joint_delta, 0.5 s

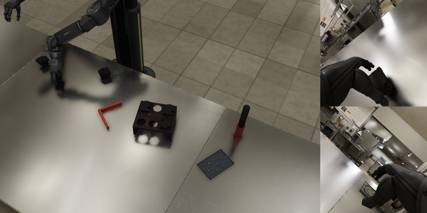R joints 10 38 -2 124 28 -60 18, 547 -272 285, 49 7 -87, 86 12 50, 56, tips 12 5 104, 20 74 105, 5 74 106, -9 34 55, -18 33 50. L joints 71 0 -112 52 45 -65 106, 617 28 46, 0 0 -100, -86 -51 0, 81, tips 13 8 104, 20 -87 105, 5 -87 105, -8 -33 56, -18 -33 50. Torso joints 777. Base. Camera 1443 1196 1326, -56 -33 -76, -50 86 0

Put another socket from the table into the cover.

R500500500500500500500501t500499500i500500500m500500500r500500500l500500500 L500501499504498498503485t500488502i499508501m500507500r500499497l501500498 B500500500
